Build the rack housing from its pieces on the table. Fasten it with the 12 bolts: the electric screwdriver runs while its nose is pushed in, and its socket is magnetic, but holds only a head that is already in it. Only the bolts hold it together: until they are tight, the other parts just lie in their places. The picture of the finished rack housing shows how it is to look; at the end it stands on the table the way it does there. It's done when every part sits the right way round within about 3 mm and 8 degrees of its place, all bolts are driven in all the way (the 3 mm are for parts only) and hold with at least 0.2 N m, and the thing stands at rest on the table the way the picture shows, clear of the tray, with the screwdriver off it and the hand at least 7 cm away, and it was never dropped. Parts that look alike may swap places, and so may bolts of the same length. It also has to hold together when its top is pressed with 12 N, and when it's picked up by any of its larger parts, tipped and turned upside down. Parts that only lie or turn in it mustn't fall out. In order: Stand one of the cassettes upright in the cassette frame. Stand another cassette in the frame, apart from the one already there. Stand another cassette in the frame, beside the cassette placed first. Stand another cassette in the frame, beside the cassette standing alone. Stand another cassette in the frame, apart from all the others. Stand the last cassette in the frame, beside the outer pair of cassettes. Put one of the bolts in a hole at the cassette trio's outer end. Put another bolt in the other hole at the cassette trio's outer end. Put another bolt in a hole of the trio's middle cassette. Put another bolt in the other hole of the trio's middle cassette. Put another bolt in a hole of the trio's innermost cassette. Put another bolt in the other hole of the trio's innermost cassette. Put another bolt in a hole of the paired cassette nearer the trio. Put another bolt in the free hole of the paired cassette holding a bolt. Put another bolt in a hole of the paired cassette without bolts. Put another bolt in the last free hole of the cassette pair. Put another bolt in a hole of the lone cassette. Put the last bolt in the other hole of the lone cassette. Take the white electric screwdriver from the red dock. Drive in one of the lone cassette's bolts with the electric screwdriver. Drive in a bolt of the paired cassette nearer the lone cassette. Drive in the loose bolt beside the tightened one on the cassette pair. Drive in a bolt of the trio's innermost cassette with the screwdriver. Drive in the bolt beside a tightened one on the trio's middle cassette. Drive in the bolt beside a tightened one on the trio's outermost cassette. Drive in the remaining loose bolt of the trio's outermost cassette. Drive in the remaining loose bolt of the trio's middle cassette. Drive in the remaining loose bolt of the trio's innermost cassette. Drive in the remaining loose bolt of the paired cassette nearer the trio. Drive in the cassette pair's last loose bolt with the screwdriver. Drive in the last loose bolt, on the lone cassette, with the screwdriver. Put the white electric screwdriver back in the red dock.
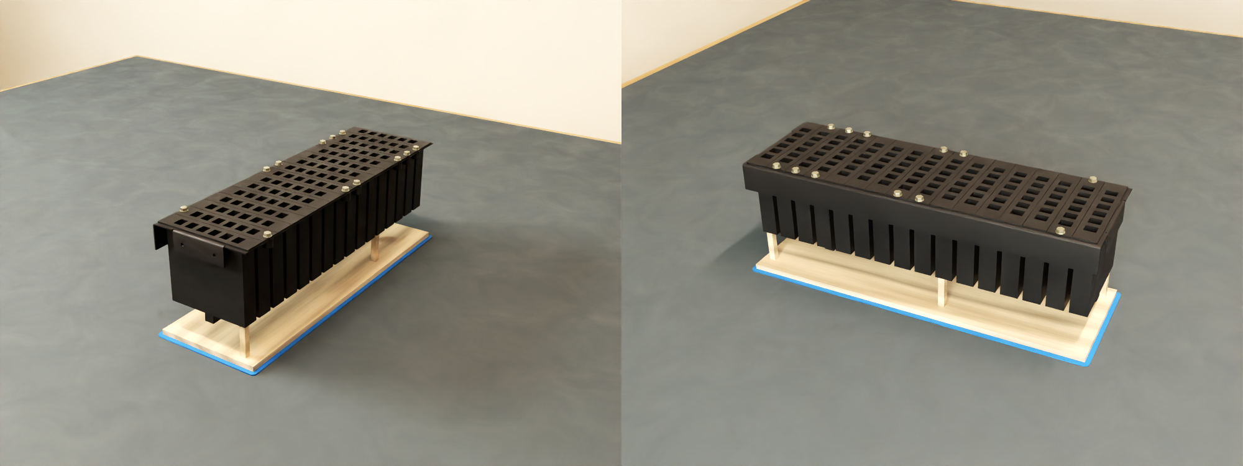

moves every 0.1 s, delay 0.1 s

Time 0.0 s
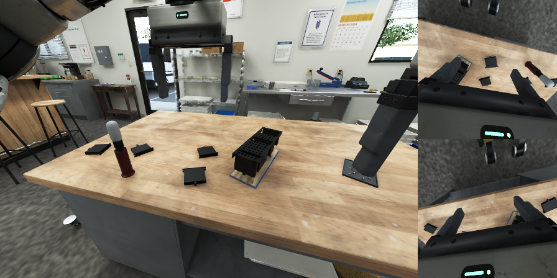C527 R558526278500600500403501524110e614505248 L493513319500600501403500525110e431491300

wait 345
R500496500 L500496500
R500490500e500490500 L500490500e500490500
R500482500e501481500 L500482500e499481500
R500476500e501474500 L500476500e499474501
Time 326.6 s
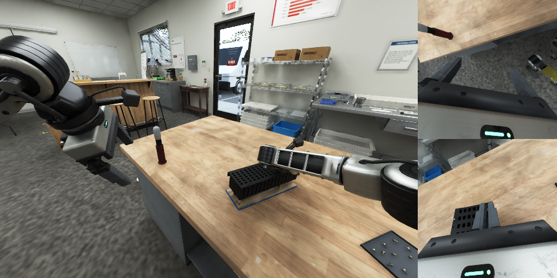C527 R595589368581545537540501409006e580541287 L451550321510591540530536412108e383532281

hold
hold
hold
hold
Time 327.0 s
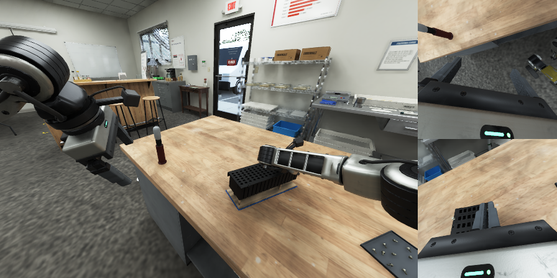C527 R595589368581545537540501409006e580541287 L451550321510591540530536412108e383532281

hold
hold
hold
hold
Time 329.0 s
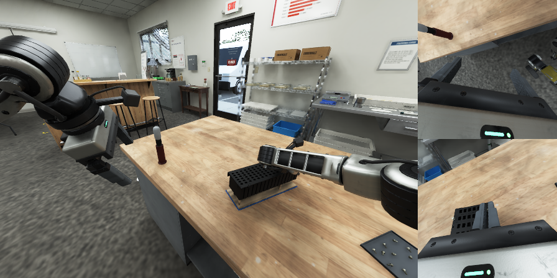C527 R595589368581545537540501409006e580541287 L451550321510591540530536412108e383532281

hold
hold
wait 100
R500505499
R500503498
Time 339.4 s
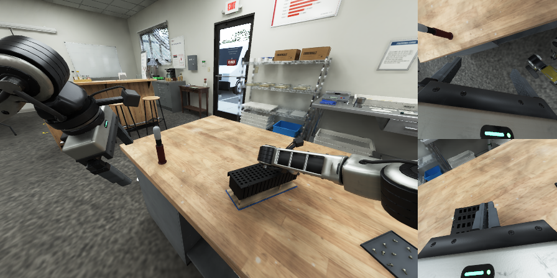C527 R595589368581545537540501409006e580541287 L451550321510591540530536412108e383532281

R499500498
R499496498
R499494499
R500495499
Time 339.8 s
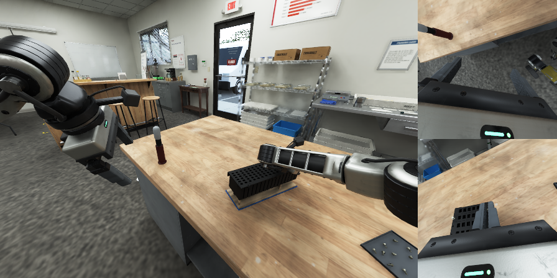C527 R594588367581546536540501409006e580541287 L451550321510591540530536412108e382532281

R500498500
R500499500
hold
hold
hold
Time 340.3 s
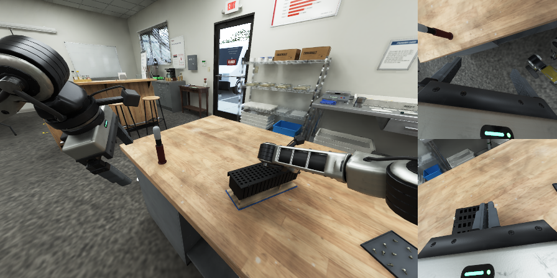C527 R594587367581546536540501408006e581540287 L451550321510591540530536412108e382532281

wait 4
R500501500
R500502500
R500504500
R500504500
R501504500
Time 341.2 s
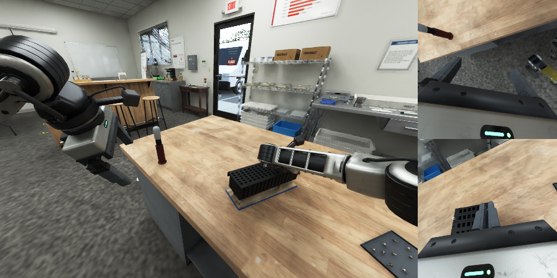C527 R594588367581546536540501408006e581540287 L451550321510591540530536412108e382532281

R501503501
R500502500
hold
hold
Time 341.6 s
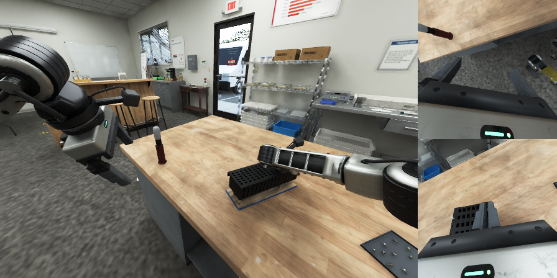C527 R594589367581546536540501409006e580541287 L451550321510591540530536412108e382532281

hold
R501500499
R502500499
R502500500
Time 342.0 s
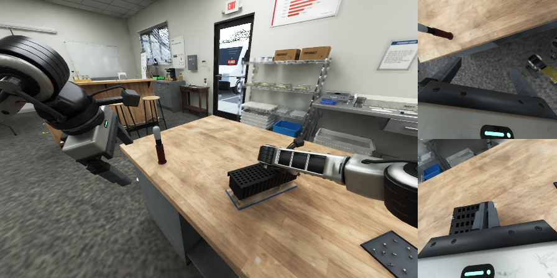C527 R594589367581546536540501409006e581541287 L451550321510591540530536412108e383532281

R502501501
R500501501
hold
R499502501
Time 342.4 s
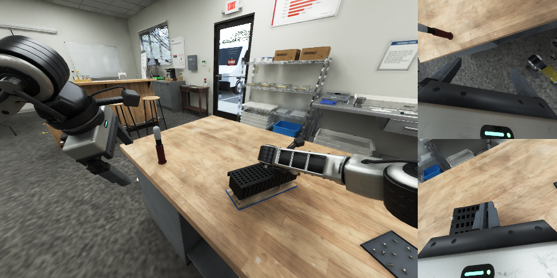C527 R595589367581546536540501408006e580541287 L451550321510591540530536412108e383532281

hold
R498502500
hold
R500500499
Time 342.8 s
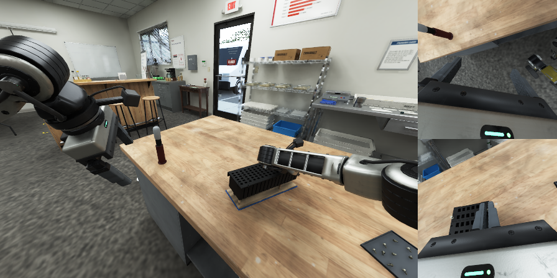C527 R594590367581546536540501408006e580541287 L451550321510591540530536412108e382532281

R501500499
hold
R502500500
R501500501
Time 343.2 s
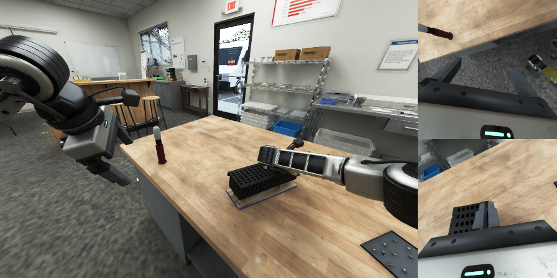C527 R594590367581546536540501409006e580541287 L451550321510591540530536412108e382532281

R500501501
hold
hold
R500501500
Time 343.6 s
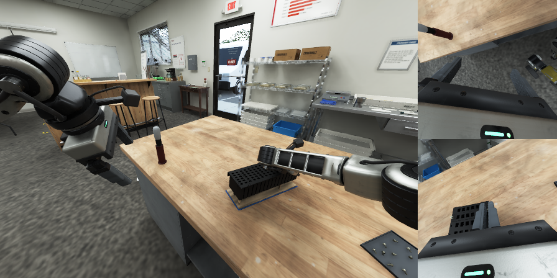C527 R594590367581546536540501408006e580542287 L451550321510591540530536412108e383532281

hold
hold
hold
hold
hold
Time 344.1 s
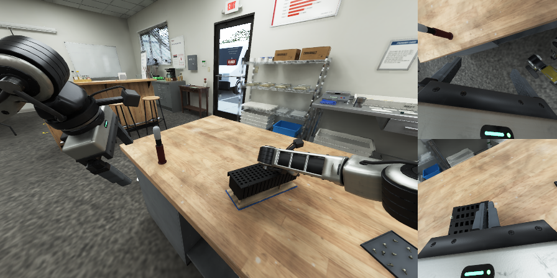C527 R594590367581546536540501408006e580542287 L451550321510591540530536412108e382532281

hold
hold
hold
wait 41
R500500500500500500515
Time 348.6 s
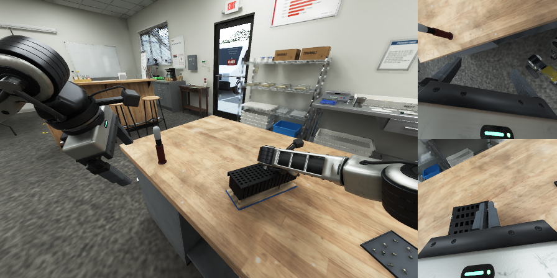C527 R594590367581546536540501408006e580542287 L451550321510591540530536412108e382532281

R500500500500500500508
hold
hold
hold
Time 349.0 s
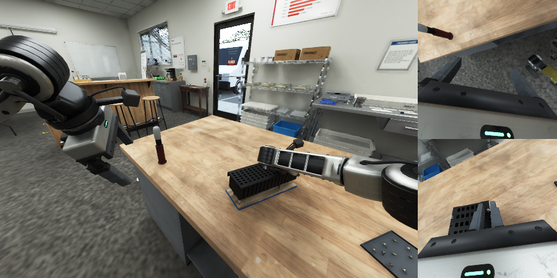C527 R594590367581546536540501408014e580542287 L451550321510591540530536412108e382532281

R499498499
R498497498499500500500
R498494496498500501505
R500494491495500502500
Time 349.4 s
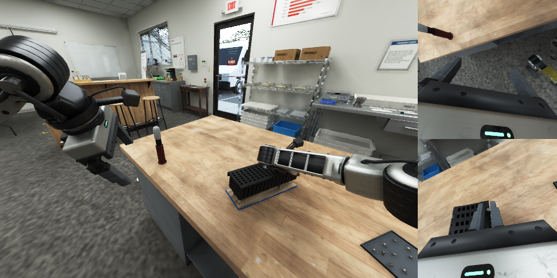C527 R594589366581547536540500409014e580541287 L451550321510591540530536412108e382532281

R504497484490499503500
R508501476485498505500e520487491
R514506468480497508500 Le501502501
R518510462476496511503e533489482
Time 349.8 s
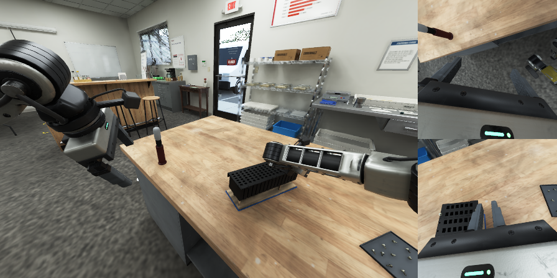C527 R596590358577557529543487411019e586539284 L451552321510591541531536412108e382533281

R522516457473494513500 Le502506503
R524515455474492515500e537492472
R525521452476490517500 Le501504502
R524518454479489518500
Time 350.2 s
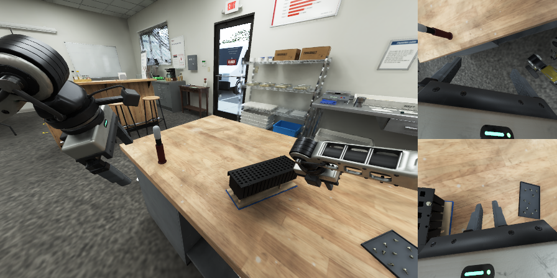C527 R605594340562578511556466425022e601533275 L451550321510591540530536412108e383532282

R524519453481488519500
R524520454484487520505
R524517456488486520500
R524515455491485520497
